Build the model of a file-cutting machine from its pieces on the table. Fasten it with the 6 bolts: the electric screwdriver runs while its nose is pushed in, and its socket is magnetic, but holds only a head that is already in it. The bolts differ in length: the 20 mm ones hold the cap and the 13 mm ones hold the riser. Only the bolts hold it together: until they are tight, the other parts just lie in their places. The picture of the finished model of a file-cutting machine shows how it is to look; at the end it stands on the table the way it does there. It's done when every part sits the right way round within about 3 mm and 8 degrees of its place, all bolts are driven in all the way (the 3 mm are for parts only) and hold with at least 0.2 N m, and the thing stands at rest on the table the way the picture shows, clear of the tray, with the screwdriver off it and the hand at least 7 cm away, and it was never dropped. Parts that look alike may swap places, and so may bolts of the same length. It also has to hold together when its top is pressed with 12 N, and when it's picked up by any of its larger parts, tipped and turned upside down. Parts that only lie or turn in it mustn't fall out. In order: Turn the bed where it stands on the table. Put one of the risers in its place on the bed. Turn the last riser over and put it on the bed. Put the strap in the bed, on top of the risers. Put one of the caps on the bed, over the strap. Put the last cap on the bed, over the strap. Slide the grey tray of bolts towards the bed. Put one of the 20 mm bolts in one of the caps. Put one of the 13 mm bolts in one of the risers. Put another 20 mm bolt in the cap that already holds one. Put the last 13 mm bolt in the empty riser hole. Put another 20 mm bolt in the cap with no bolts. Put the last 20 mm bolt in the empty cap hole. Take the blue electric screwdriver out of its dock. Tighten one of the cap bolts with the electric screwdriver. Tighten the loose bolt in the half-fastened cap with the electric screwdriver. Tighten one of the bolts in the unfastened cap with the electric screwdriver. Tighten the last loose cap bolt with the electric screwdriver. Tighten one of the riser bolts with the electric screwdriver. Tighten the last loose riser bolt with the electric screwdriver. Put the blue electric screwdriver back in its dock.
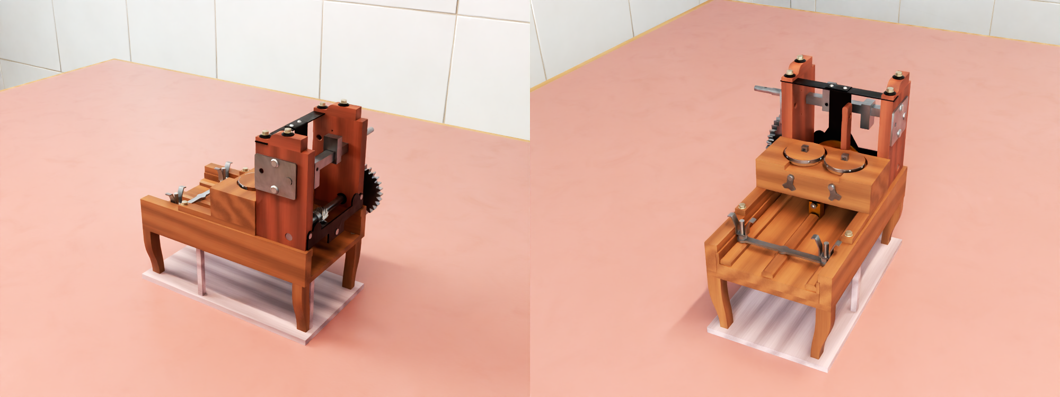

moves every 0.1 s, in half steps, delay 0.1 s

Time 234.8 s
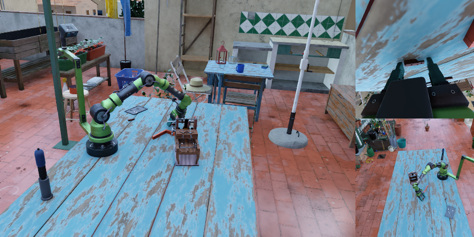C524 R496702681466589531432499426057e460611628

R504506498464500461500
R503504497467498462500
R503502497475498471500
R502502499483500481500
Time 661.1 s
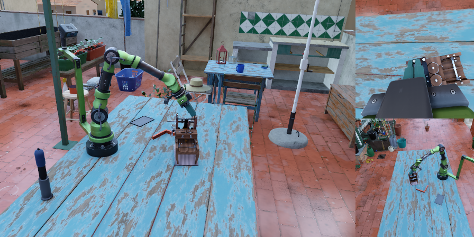C524 R527653606558581502500502400006e422575597

hold
R500502500501500502500
hold
hold
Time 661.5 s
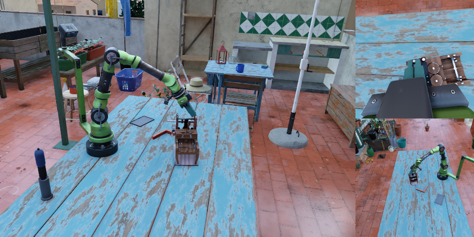C524 R527653606558581502500502400006e422575597

hold
hold
hold
hold
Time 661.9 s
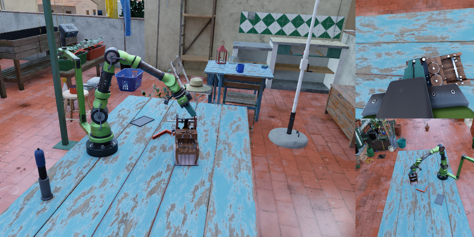C524 R527653606558581502500502400006e422575597

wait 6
R500500500500500500514
R500500500500500500505
hold
hold
hold
hold
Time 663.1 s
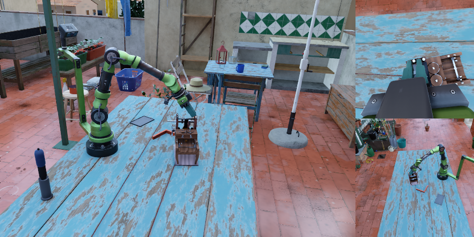C524 R527653606558582502500502400011e422575597

hold
hold
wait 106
R497490499
R493474499
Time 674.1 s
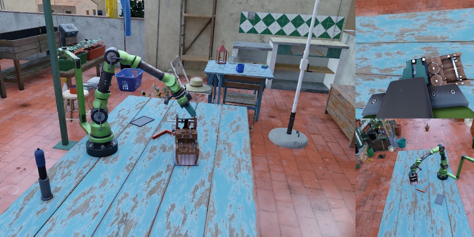C524 R527653606558582502500502400011e422575597

R485458495500502500540
R472450484500504500540
R454456467499508503540
R434474450499516503540
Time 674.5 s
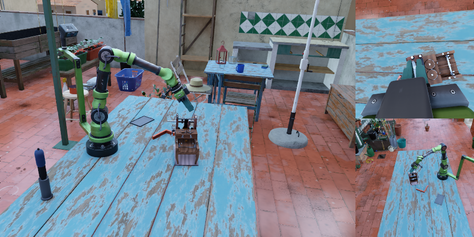C524 R522643603558582501498502400016e416574596

R421490440501524502538
R415498440502532504500
R413500441500536506500
R411502437500536506500
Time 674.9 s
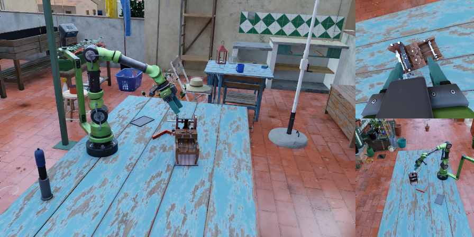C524 R504641590555583490478502403062e399573592

R412502435500536504500
R413502436500536504500e431514511
R413500436502538506500
R415500436502538506500
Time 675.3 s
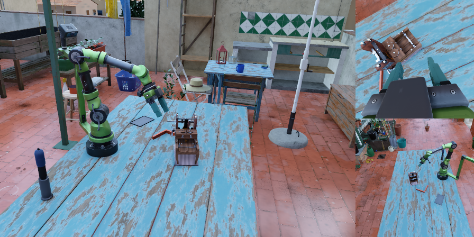C524 R484641576548585476452502412062e383575592

R415498436502536506500
R415498436502536504500
R415498436502538504500
R416500438502538506500
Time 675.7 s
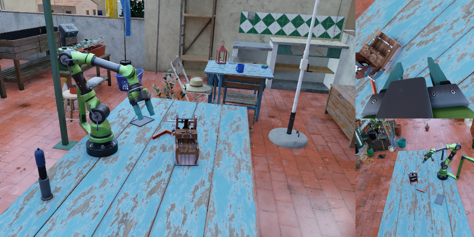C524 R465641562537586466430502429062e369580596

R416500438502536506500
R414500438502536504500
R413498436502538504500
R413496436504538505500e483514516
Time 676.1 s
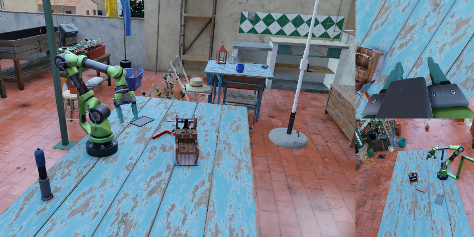C524 R446641549525588459413502451062e361585603

R413496436503536503500e483512507
R413498436503536503500e484512502
R413500436503538503500e487508495
R415502436503536503500e492504492
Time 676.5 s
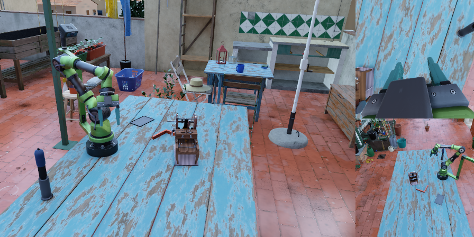C524 R427640535512590457403501477062e357588606

R414500434503536503500
R413500436503536503500e504496490
R413498436503536501500
R417496435503536501500e518484486
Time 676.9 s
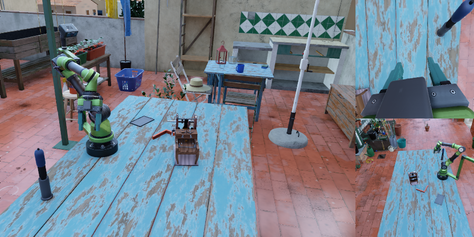C524 R408641521499591459400501503062e357588604

R415496436503536501500
R418496439503536501500
R418498437503534501500
R415500436503528501500
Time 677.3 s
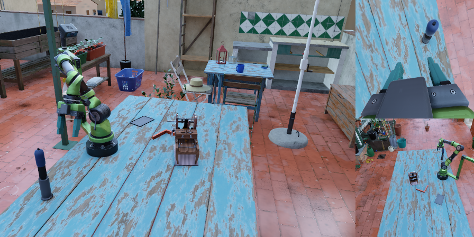C524 R389640508489592464405500530062e362584600

R422508442501520502500
R435520449498512501500
R455530460498506501500
R477532475
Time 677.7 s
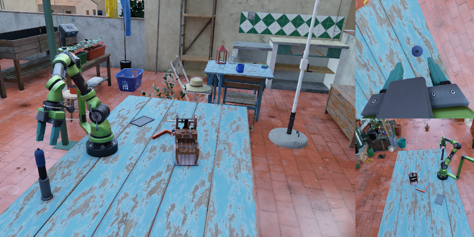C524 R373644496484593467410500543062e367581592

R490524487
R498512494
hold
hold
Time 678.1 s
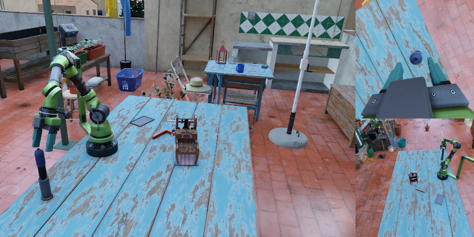C524 R371648494484593466410500543062e366582588

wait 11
R500502500
R497512497
R492526492
R489542489502500499500
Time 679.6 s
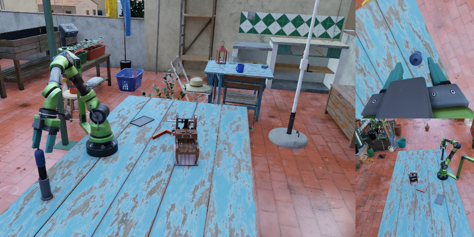C524 R371650493484593466410500543062e365582588

R486554488
R488552486
R491544484
R495532489
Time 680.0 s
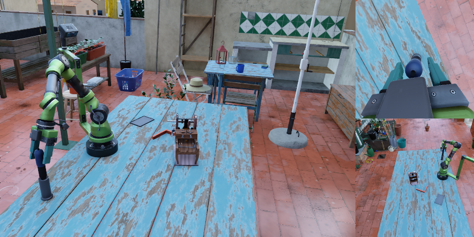C524 R368661490484593467410500543062e362584583

R497522493
R498510496
hold
R500500500500500500460
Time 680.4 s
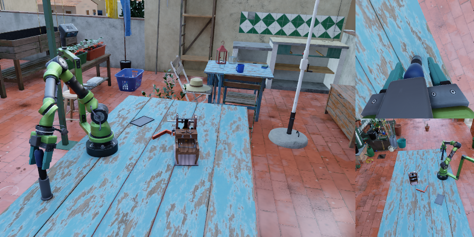C524 R368665489484593467410500543062e361586580

R500500500500500500460
R500500500500500500460
R500500500500500500460
R500500500500500500460
hold
